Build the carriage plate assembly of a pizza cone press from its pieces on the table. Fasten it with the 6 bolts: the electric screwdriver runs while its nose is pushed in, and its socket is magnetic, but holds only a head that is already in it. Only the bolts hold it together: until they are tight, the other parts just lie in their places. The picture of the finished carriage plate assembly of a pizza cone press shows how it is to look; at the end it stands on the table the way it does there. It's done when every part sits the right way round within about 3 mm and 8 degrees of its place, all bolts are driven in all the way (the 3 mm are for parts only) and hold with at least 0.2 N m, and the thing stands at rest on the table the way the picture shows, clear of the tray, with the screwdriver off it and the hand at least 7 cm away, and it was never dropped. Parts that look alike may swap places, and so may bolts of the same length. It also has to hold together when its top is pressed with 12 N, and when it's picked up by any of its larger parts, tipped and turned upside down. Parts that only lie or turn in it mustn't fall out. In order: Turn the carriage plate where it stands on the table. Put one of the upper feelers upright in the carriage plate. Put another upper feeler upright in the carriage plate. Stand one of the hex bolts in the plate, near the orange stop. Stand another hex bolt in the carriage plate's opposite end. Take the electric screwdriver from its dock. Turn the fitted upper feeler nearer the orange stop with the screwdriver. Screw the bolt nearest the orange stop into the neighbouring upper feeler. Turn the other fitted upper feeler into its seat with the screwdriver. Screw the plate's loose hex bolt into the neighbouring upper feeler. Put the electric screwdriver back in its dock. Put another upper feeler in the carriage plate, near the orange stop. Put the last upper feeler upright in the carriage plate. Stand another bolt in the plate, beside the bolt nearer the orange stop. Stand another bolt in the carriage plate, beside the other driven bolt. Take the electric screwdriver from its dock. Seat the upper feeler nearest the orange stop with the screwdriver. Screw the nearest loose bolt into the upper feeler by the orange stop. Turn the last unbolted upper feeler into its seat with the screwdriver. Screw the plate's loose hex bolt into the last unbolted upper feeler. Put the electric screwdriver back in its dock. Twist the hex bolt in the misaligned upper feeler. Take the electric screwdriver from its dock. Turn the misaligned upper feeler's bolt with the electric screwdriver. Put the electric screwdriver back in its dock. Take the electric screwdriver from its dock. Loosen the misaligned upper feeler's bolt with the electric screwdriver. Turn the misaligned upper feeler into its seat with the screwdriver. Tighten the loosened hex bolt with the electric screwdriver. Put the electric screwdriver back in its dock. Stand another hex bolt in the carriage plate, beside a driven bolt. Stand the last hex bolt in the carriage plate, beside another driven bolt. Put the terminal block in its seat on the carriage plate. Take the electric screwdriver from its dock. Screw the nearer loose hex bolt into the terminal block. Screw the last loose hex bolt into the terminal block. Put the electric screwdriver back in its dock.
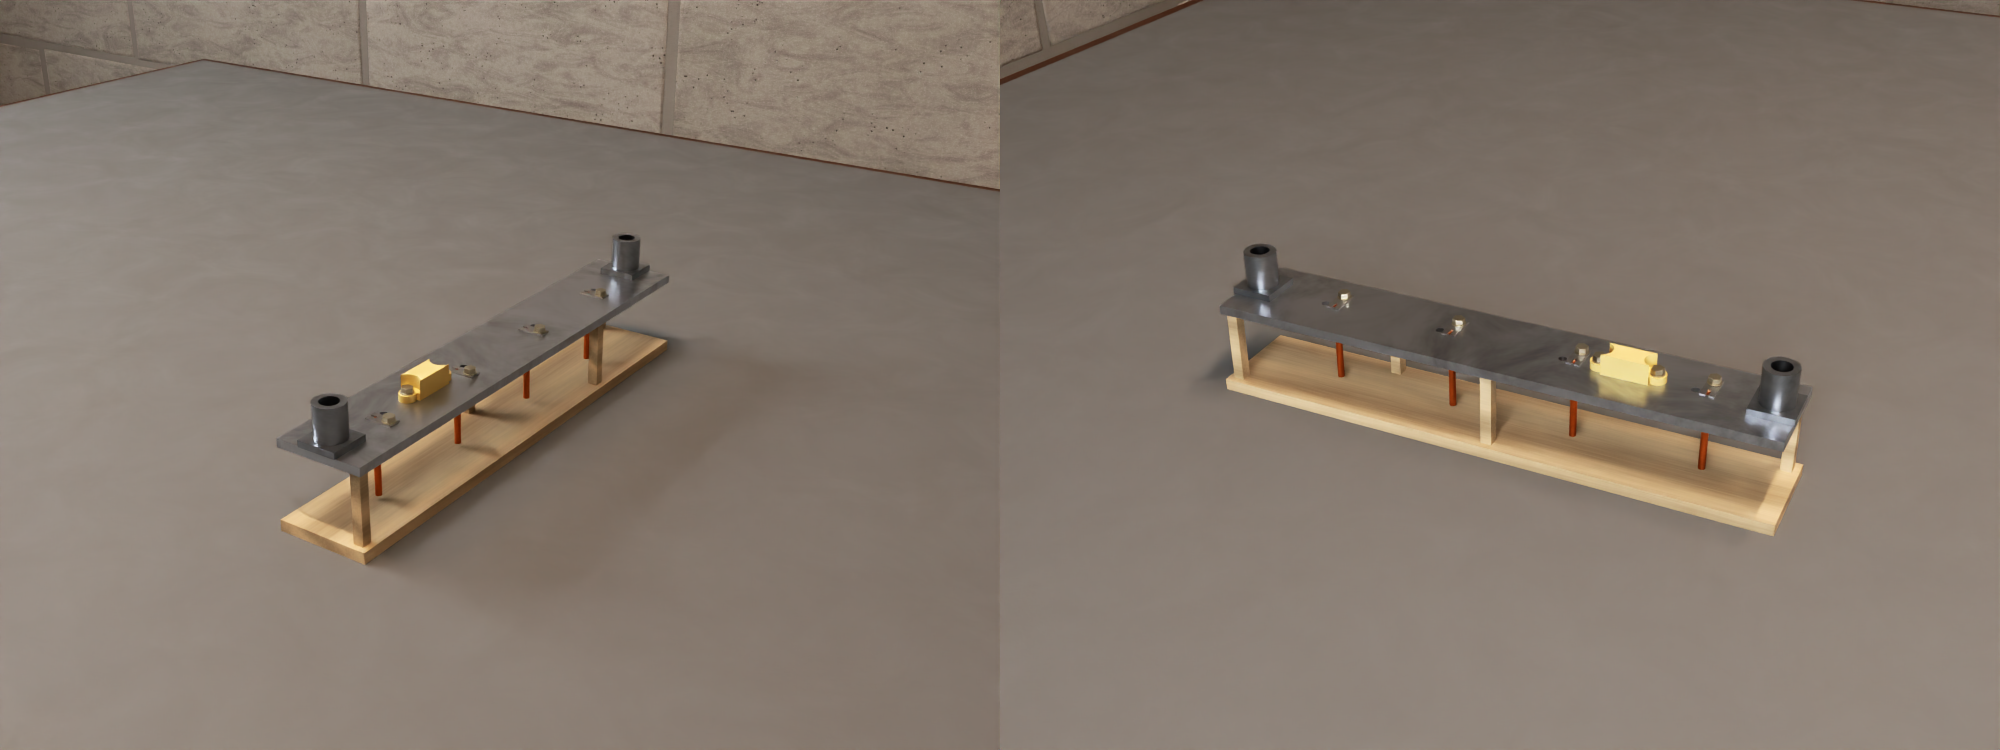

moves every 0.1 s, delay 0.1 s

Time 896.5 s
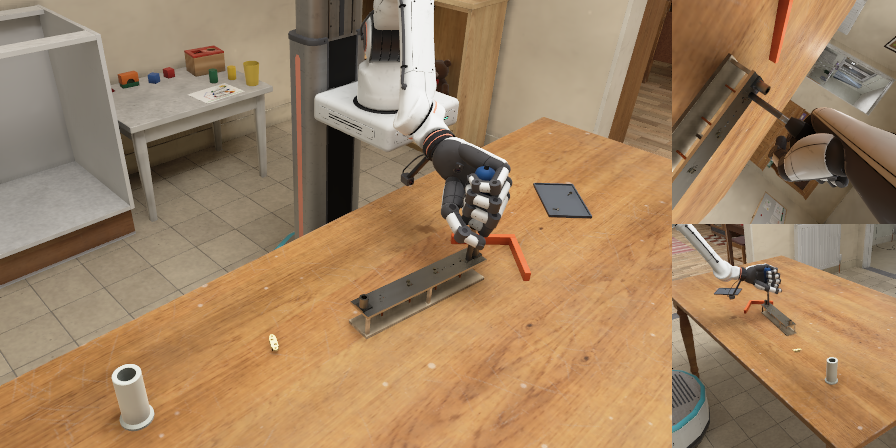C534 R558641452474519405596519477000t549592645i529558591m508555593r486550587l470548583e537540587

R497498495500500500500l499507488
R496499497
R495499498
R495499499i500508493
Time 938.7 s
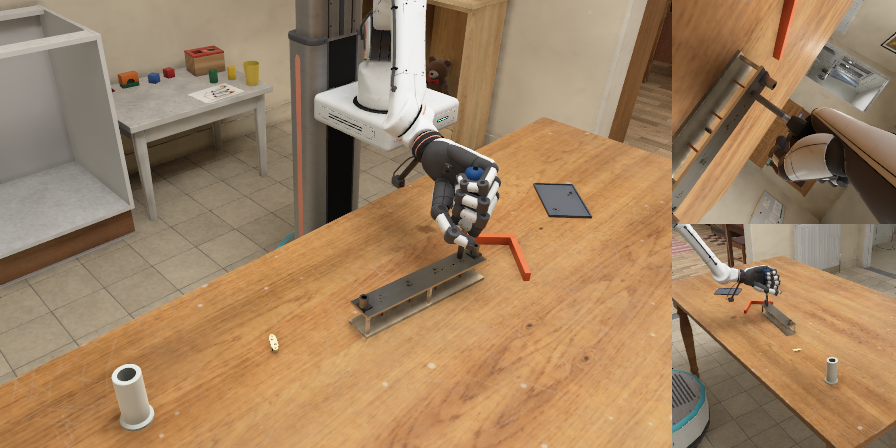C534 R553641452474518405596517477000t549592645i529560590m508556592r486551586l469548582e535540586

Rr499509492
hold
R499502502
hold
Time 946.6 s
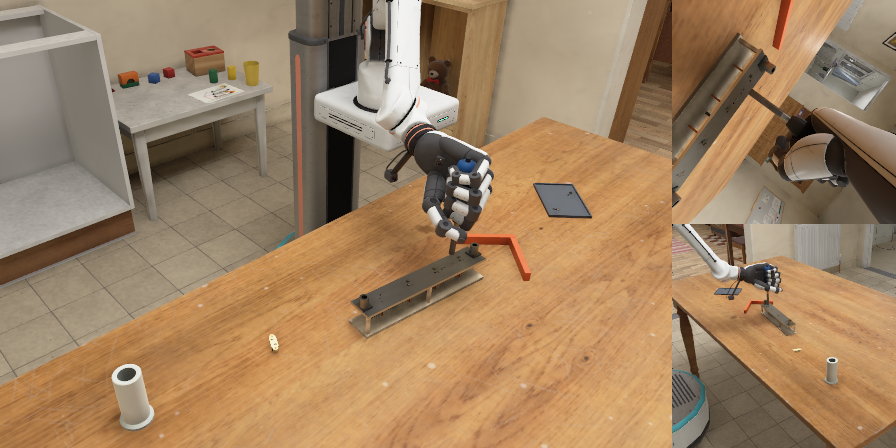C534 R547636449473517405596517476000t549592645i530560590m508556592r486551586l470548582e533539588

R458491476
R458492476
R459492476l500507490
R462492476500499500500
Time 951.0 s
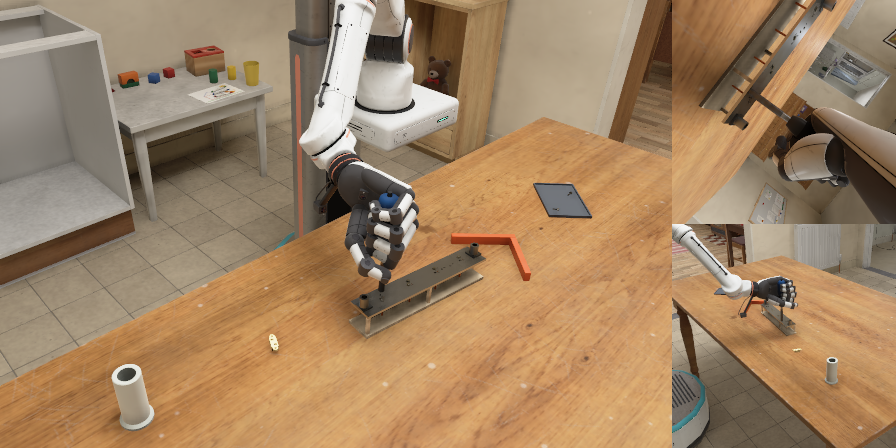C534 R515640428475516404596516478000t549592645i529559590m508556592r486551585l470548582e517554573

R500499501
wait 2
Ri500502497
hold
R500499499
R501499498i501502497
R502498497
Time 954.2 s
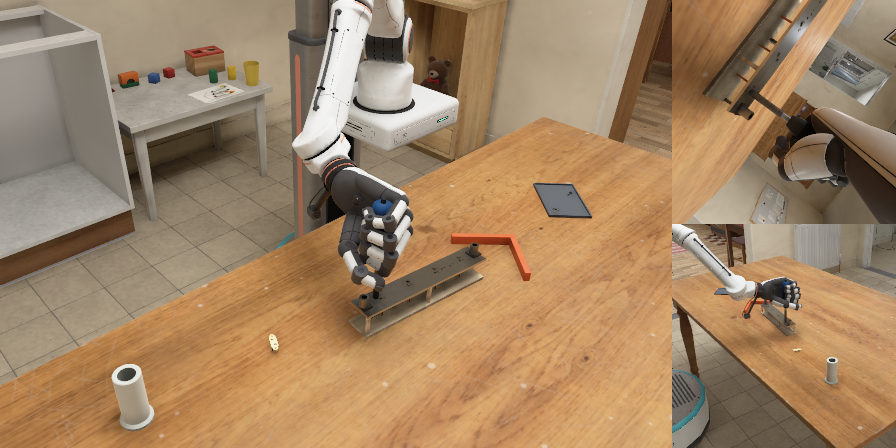C534 R512640423475516404596516478000t549592645i529560590m507556592r486551585l469549582e516558571

Rm500509493
hold
hold
hold
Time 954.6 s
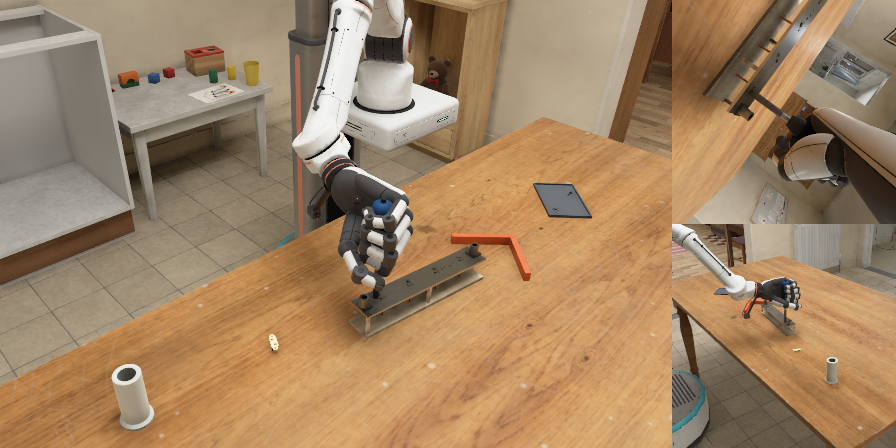C534 R512640423475517405596516478000t549592645i529559590m508556592r486551585l469549582e516557571

Rm500510494l499507490
hold
hold
Rr499509493
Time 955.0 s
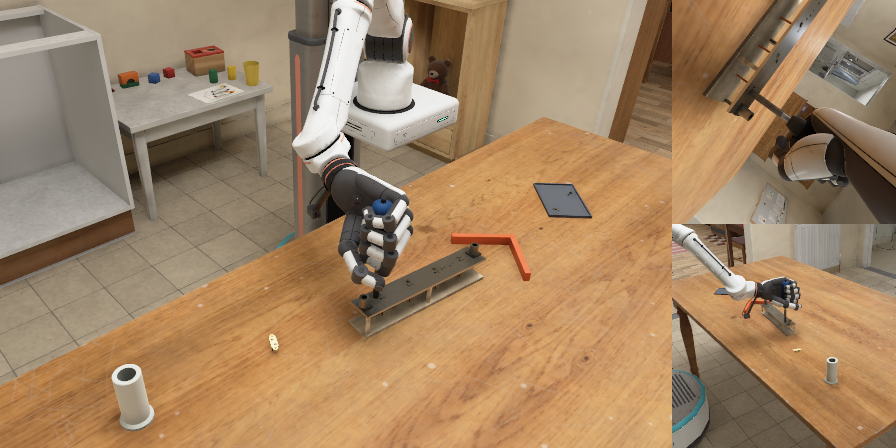C534 R512640423475517405596516478000t549592645i529559590m508556592r486551585l469548581e516557571

hold
hold
Ri500502496
hold
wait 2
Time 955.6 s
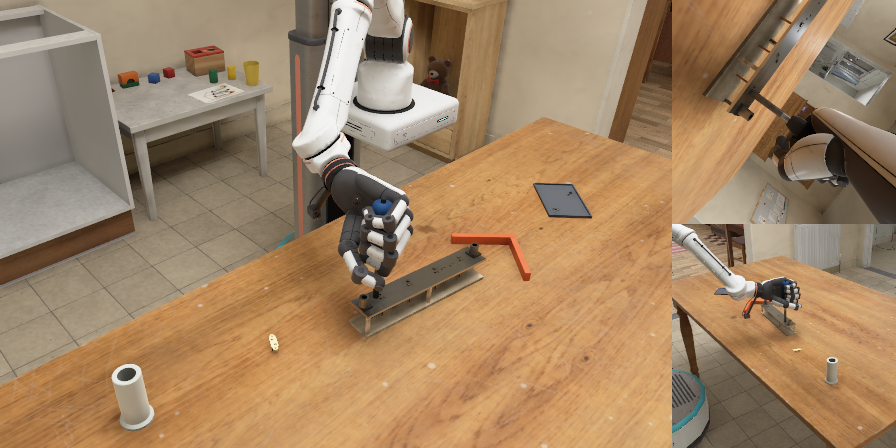C534 R512640423475517405596516478000t549592645i529559590m508556592r486551585l469548581e516557571

Rm499510494l500507491
hold
hold
Ri499503497
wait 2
Rl499507491
hold
R500498502
R500496502i501502497
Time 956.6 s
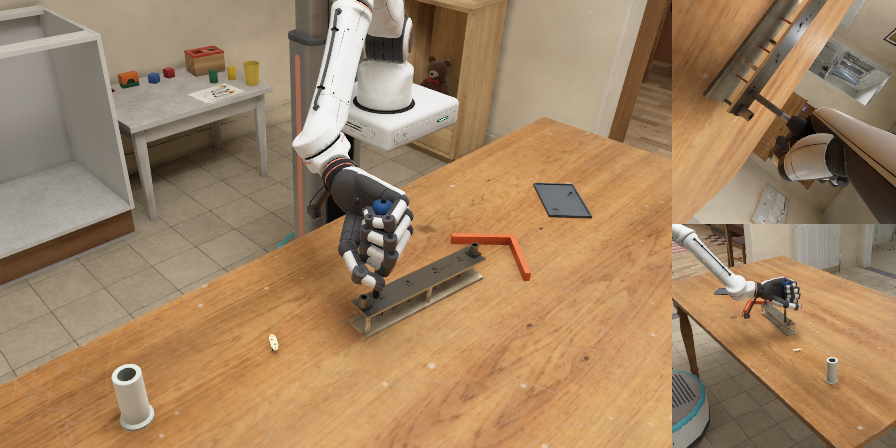C534 R512640423475517405596516478000t549592645i529560590m508556592r486551585l469548581e516557571

R500494502
R500492502
R500492502
R500494501500500500500
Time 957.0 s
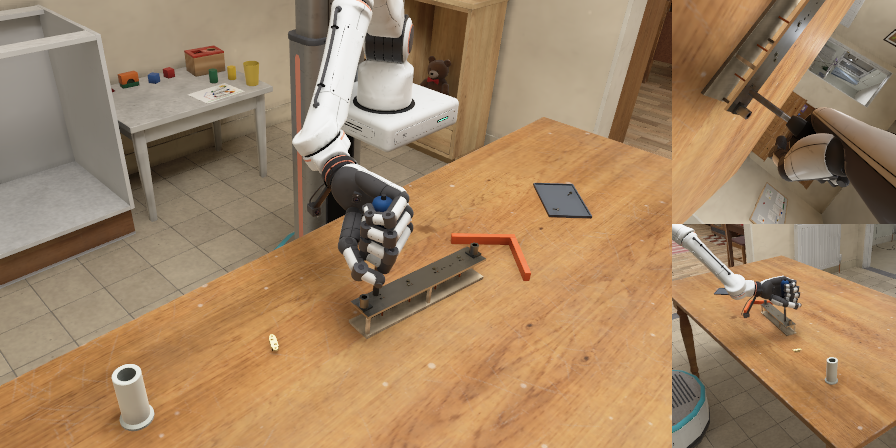C534 R512638424475516404596516478000t549592645i529559590m508556592r486551585l470548581e516557572

R500497501
Rm500510494
Rr498509493
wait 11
Rr499509492
hold
Rm499510494
hold
Ri499503497
hold
hold
hold
hold
Ri501502496
hold
Rr499509493
Rm500510494
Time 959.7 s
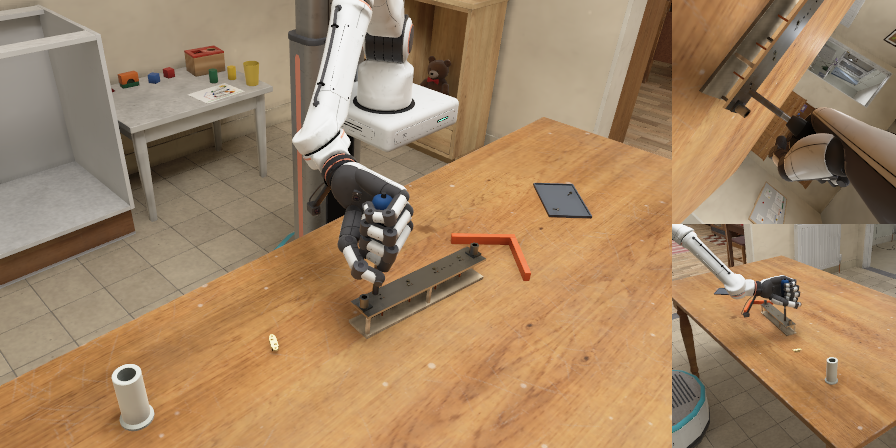C534 R512638424475516404596516478000t549592645i529559590m508556592r486551585l470548581e516556572

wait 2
R501496502
R502493502i500503497
R508492506
R517492512
R524491515
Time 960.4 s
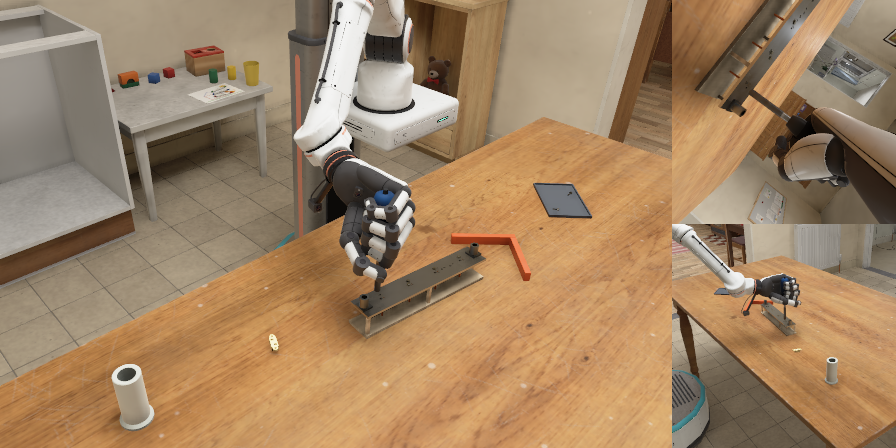C534 R514636425475516404596516478000t549592645i529560590m508556592r486551585l470548581e517555573

R527489515
R524492513
R519495511
R512499508501500501500
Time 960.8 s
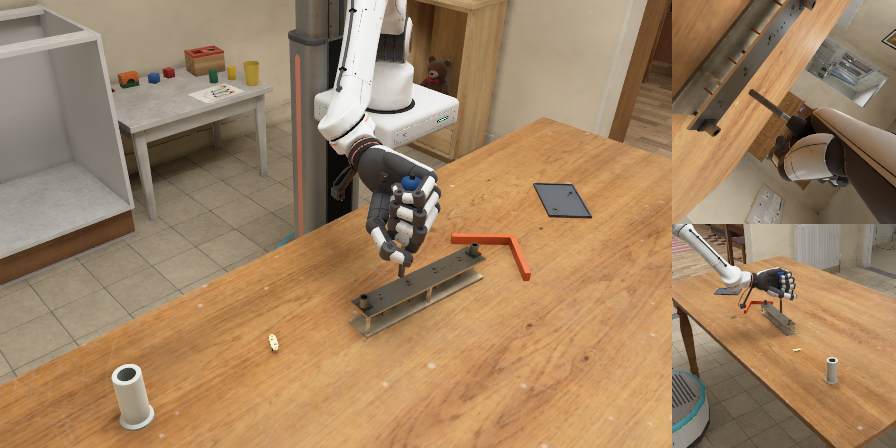C534 R524633430475516404596516478000t549592645i529560590m508556592r486551585l470548581e522548578

R504501504i500502497r498509493
R500502502
hold
hold
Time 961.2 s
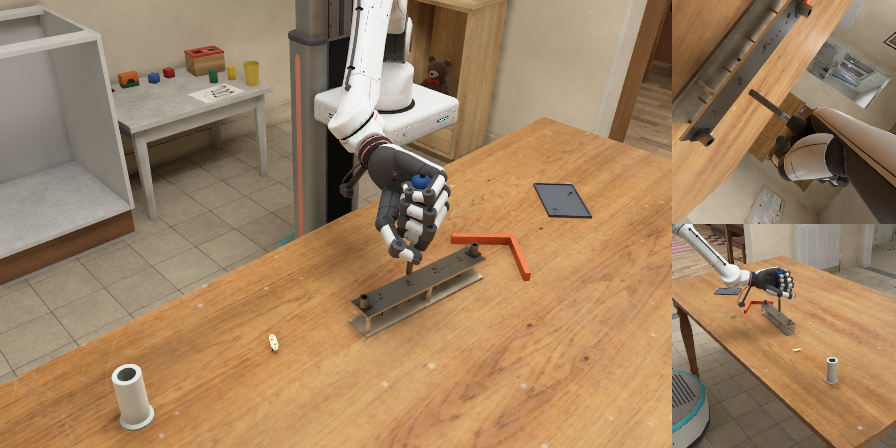C534 R527634432475515404596518478000t549592645i529560590m508556592r486551586l470548581e524547579

hold
hold
hold
Rm499510494
hold
Rr499509492l500507492
hold
hold
hold
hold
Rl499507491
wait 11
Rm500509493
hold
R500498502500500499500
R500502502
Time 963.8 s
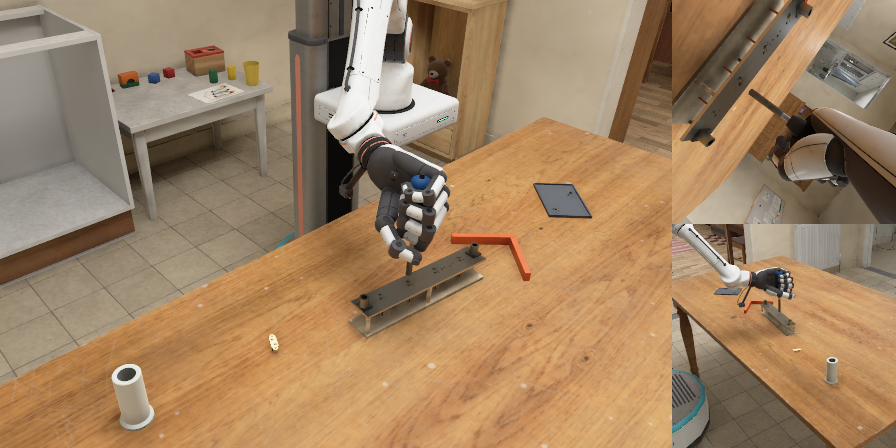C534 R527634432475515404596517478000t549592645i529560590m508556591r486551585l470549582e523547578

R500506502500499499500m500510494
R501508502499499499500
R500507501
R501504501500500499500
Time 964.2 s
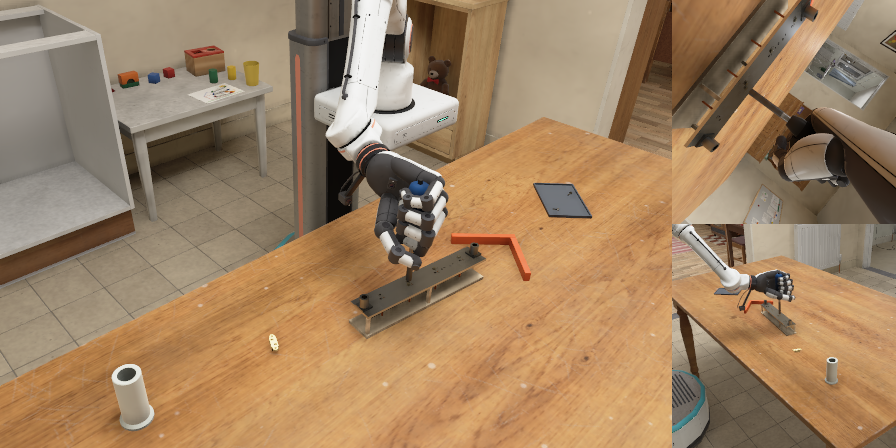C534 R527637432476514404596516478000t549592645i529560590m508556592r486551585l470549582e523549577

R501501502
hold
Rr498509493
R500498501m499510494
hold
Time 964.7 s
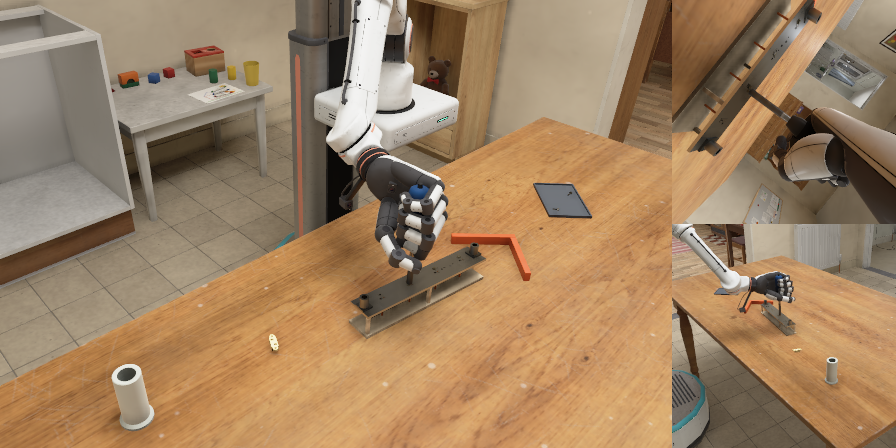C534 R528638432476514404596515478000t549592645i529560590m508556592r486551585l470549582e523550576

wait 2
R499498501
R498498501
hold
Rr499509493
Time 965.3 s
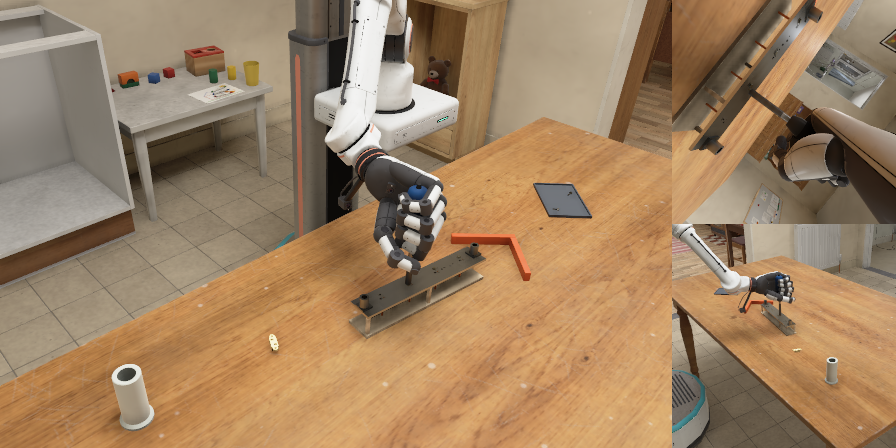C534 R527638432476514404596515478000t549592645i529560590m508556592r486551586l469549582e522550576

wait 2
R501499502
R501501502501500500500r499509492
R501503501502500500500
R500504501
R500504501
hold
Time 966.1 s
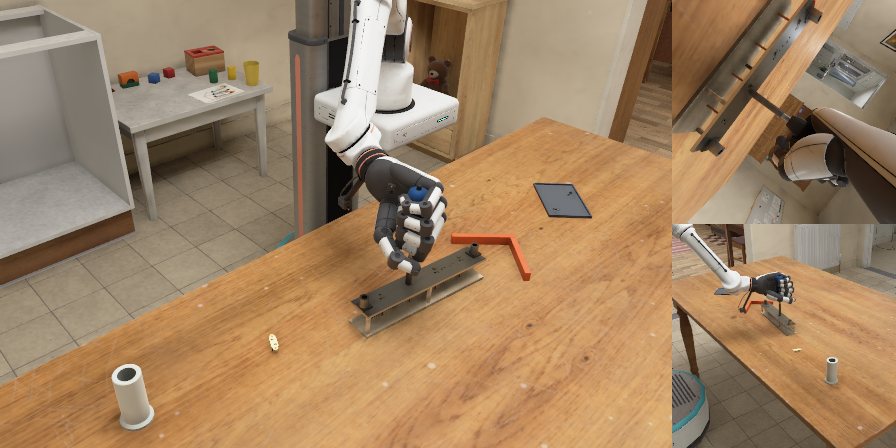C534 R527639432476515404596516478000t549592645i529560590m508556592r486551585l469549582e522551575

R500502501
R499501501
R499502501
Rl499507490
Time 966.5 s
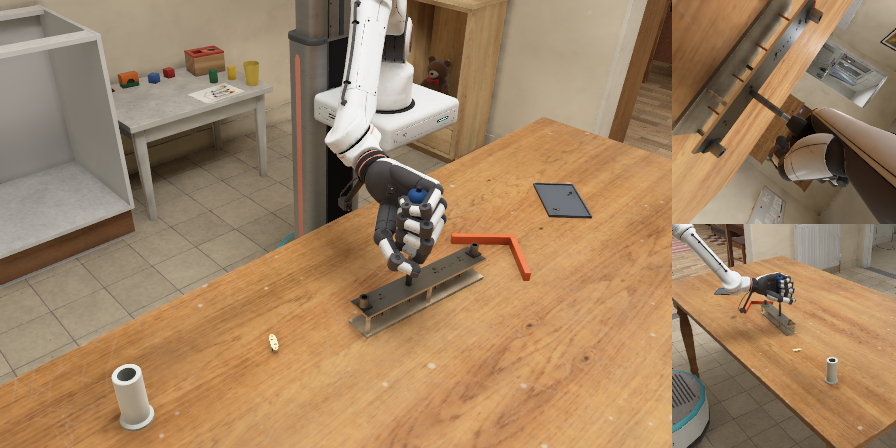C534 R527640432476516404596515478000t549592645i529560590m508556592r486551585l469549582e522551575

R499502501
Ri500501497
R499502502
R500502502m500510494
R500503502l499507491
hold
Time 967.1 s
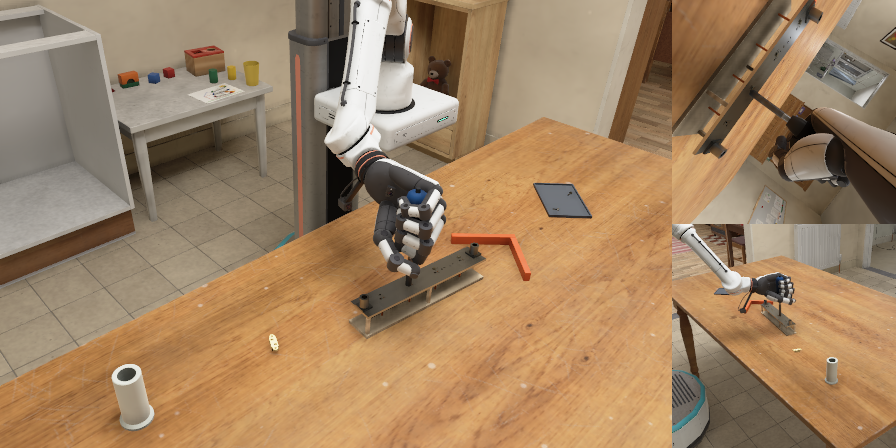C534 R527640432476517404596515478000t549592645i529559590m508556592r486551585l469548581e522551575

R501502502
hold
R500503502
R500503501
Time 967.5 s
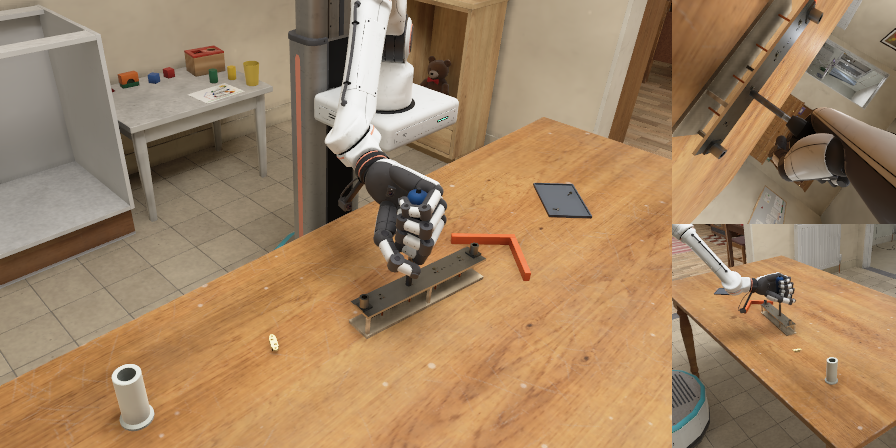C534 R527640432476517404596515478000t549592645i529559590m508556592r486551585l469548581e522551575

hold
hold
R499503502r498509493
Ri501502497
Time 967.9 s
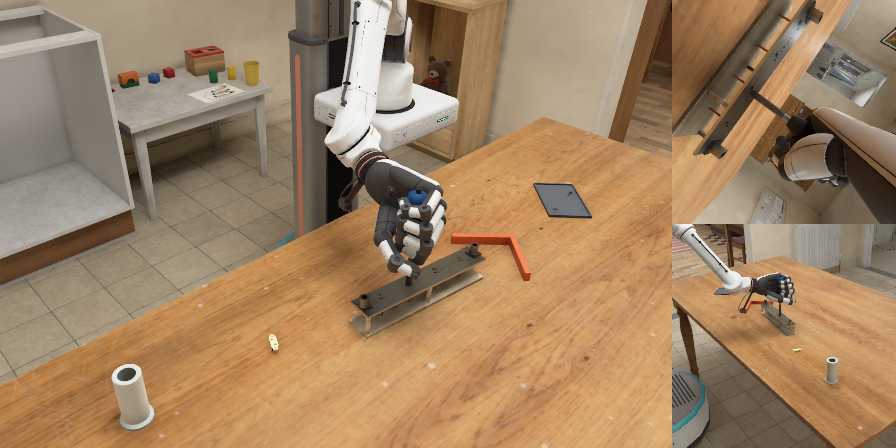C534 R527641432476517404596515478000t549592645i529559590m508556592r486551585l469548581e522551575

R500503502
Rr499509493
Ri500502497
hold
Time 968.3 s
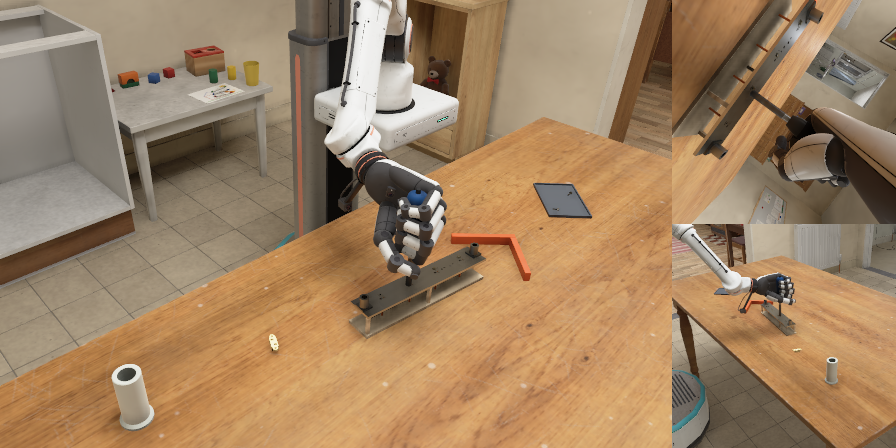C534 R527641432476517404596515478000t549592645i530559590m508556592r486551585l469548581e522551575

Rl500507491
hold
hold
hold
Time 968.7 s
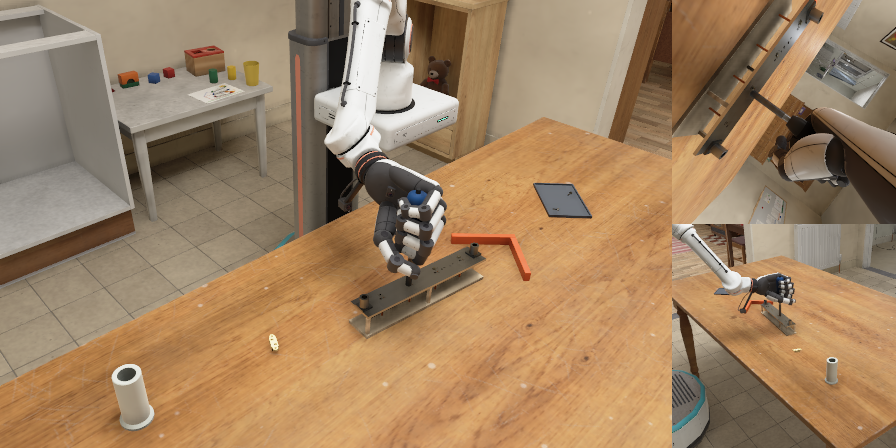C534 R527641432476517404596515478000t549592645i530559590m508556592r486551585l470548581e522551575

hold
hold
R500502502
R500501502i499502497
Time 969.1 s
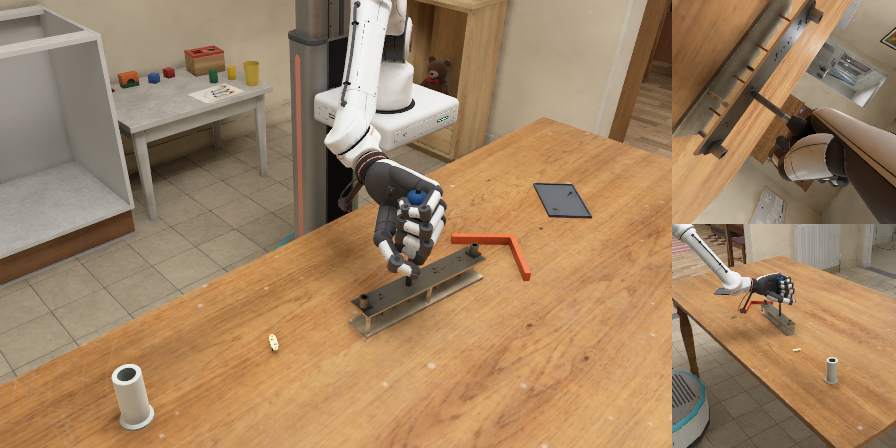C534 R527641432476517404596515478000t549592645i530559590m508556592r486551585l470548581e522551575

R499499502
R499498502
R500496502i500502497
R500494502
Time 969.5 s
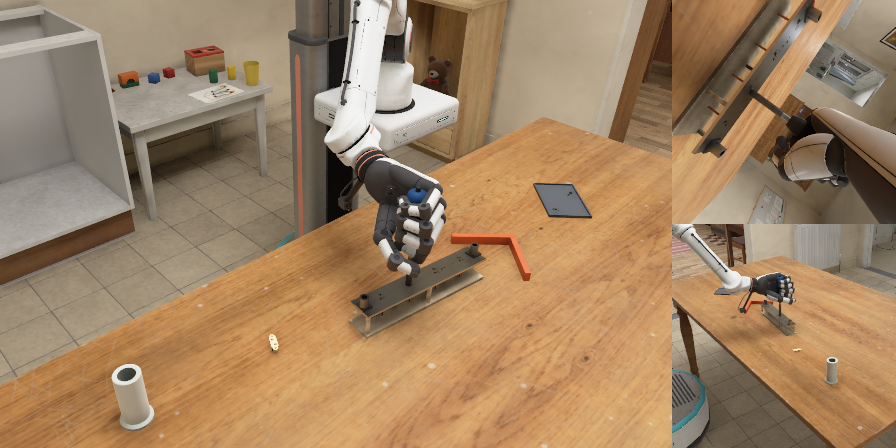C534 R527640432476517404596515478000t549592645i529560590m508556592r486551585l470548581e522551575

R499492502
R499491502l499507492
R500489501
R500487501
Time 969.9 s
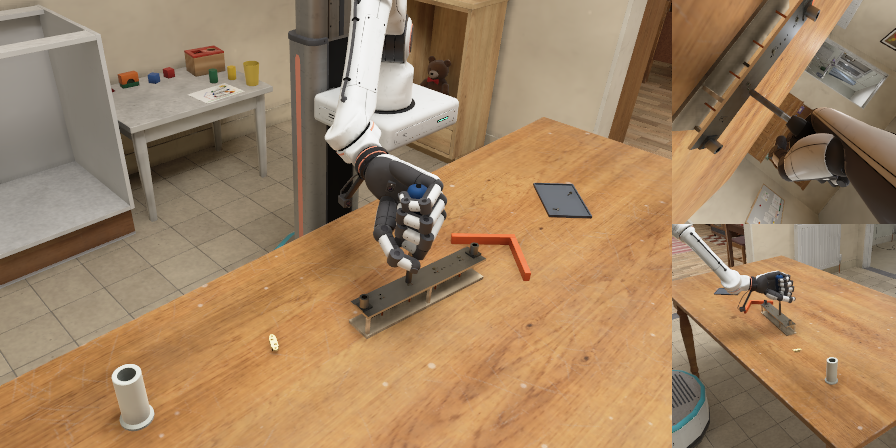C534 R527638432476515404596515478000t549592645i529560590m508556592r486551585l470548581e523550576

R500488502
R500491502i501502497
hold
Rl499507491
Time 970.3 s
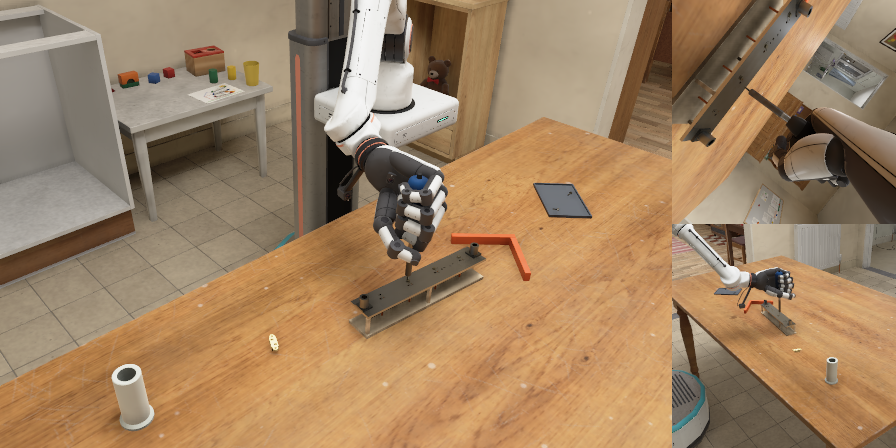C534 R527633432476515404596516478000t549592645i529560590m508556592r486551586l469549582e523548578

hold
hold
Ri500502497m499509493
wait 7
Rm500510494
Ri499502497
hold
hold
Ri500502497
hold
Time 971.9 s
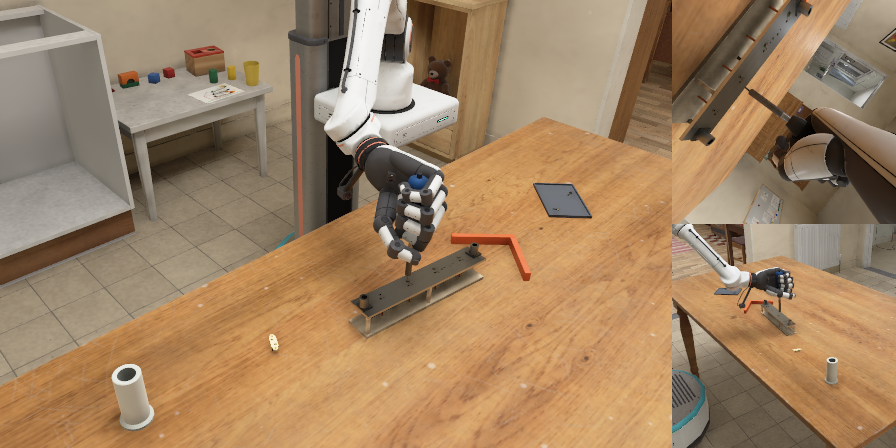C534 R527634432476515404596516478000t549592645i529560590m508556592r486551586l469549582e523548578

Rl500507491
hold
Rm499510494
hold
Rr499509492
Ri501502497
hold
Rl499507491
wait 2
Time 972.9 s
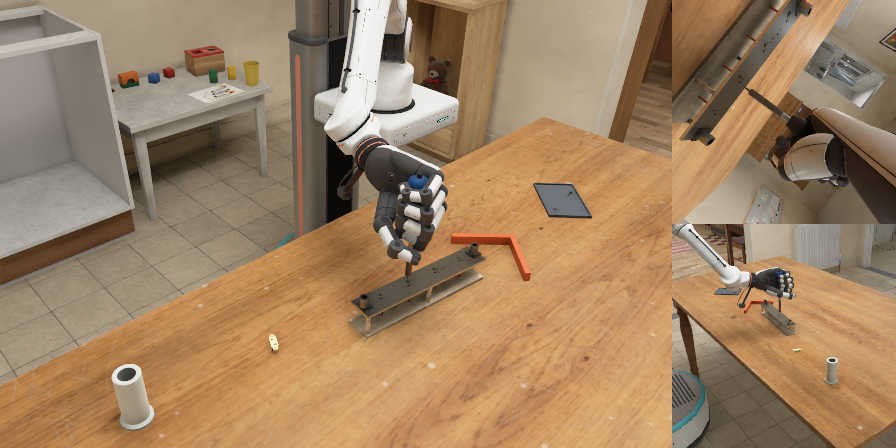C534 R527634432476515404596516478000t549592645i530560590m507556592r486551585l469549581e523548578

hold
Ri500502497
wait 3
R500497502m500510494
R499495501r498509493
R496493499
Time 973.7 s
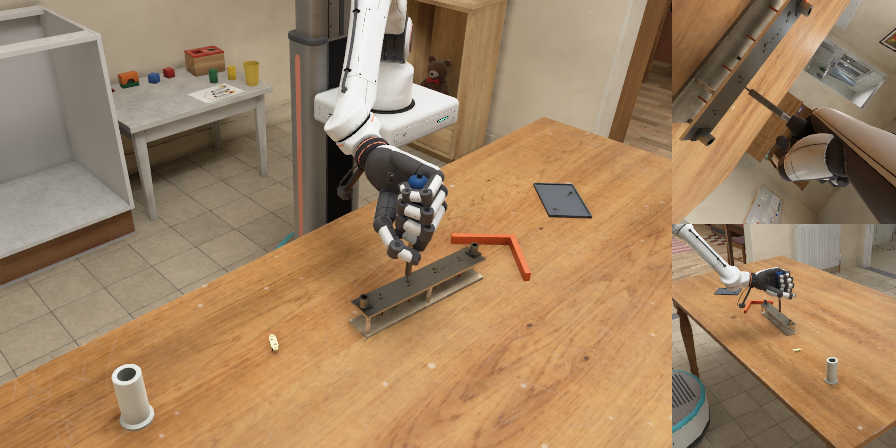C534 R527633432476515404596516478000t549592645i529560590m508556592r486551585l469549581e523548578

R485495494
R475498488500500500500
R473499487
R479499491i499502497
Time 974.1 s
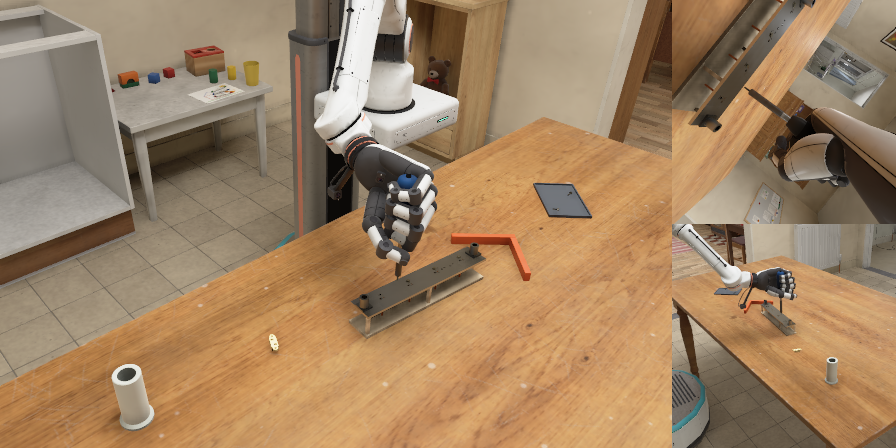C534 R520632429476514404596516478000t549592645i529560590m508556592r486551586l469549581e520550576

R488499496
R496501500
R500500501i500502497
R501500502
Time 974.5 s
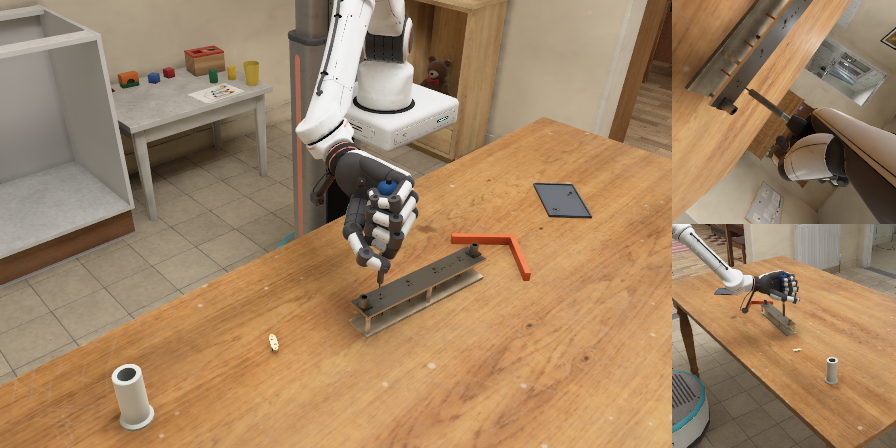C534 R514633425476514404596516478000t549592645i529560590m508556592r486551586l469549582e517553574

R500499502
Rr499509492
hold
hold
Ri501502497
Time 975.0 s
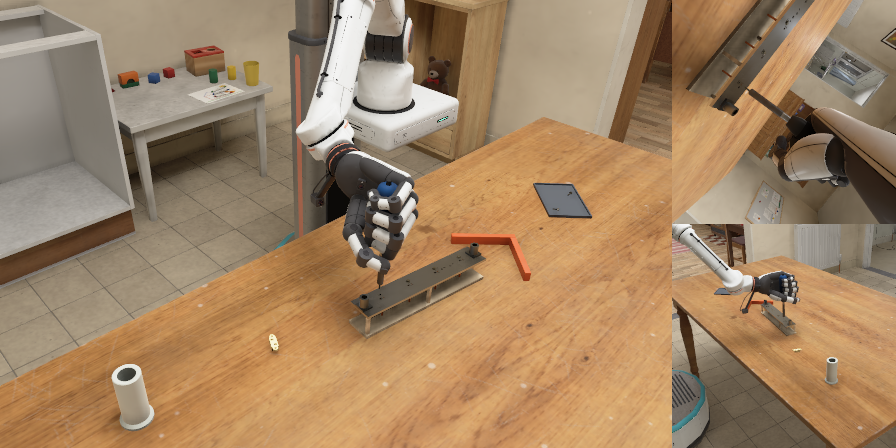C534 R514633426476514404596516478000t549592645i529560590m508556592r486551585l469549581e517553574

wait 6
Ri500502497
hold
Rr499509493
Rm499509493
Rl499507490
hold
hold
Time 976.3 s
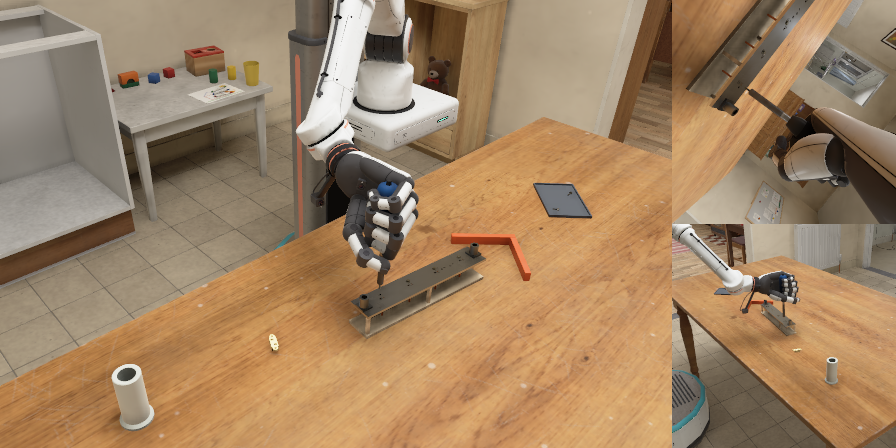C534 R514633426476514404596516478000t549592645i529559590m508556591r486551585l469548581e517553574

hold
Rm500510494
hold
hold
Ri499502497l499507491
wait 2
Ri500502497
hold
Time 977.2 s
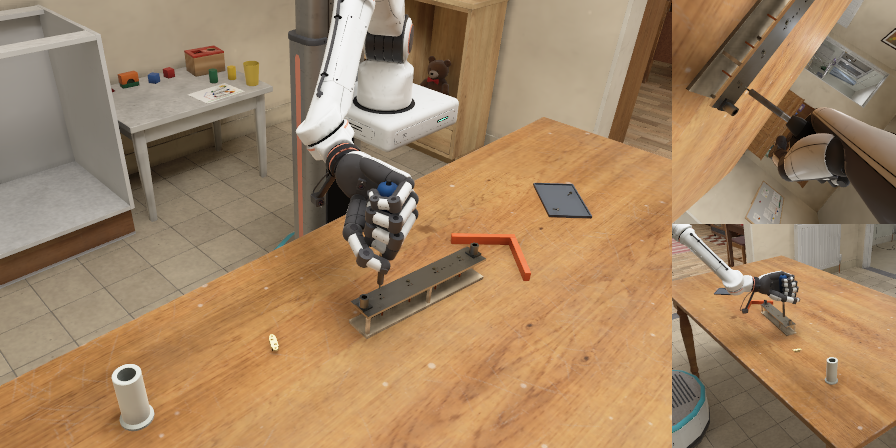C534 R514633426476514404596516478000t549592645i529560590m508556592r486551585l469548581e517553574

Rl500507491
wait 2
Rr498509493
Ri501502497
Rm499510494
hold
Rl499507492
hold
Ri500502497
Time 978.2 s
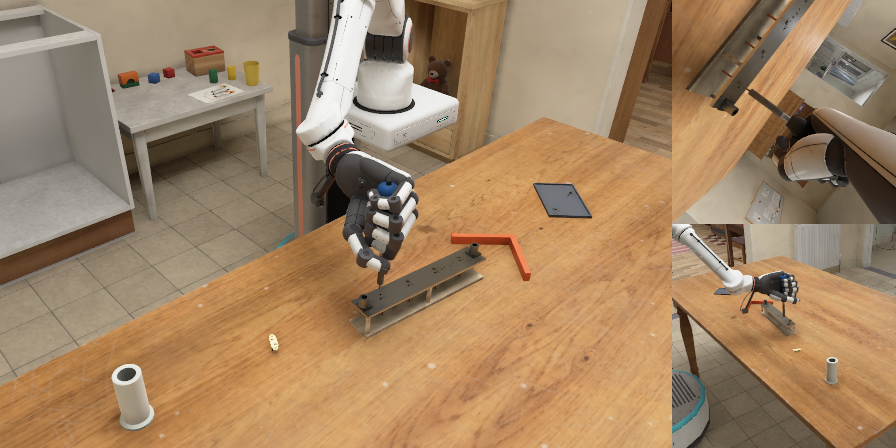C534 R514633426476514404596516478000t549592645i530559590m507556592r486551585l470548581e517553574

hold
Rm500510494
hold
hold
hold
Rr499509492
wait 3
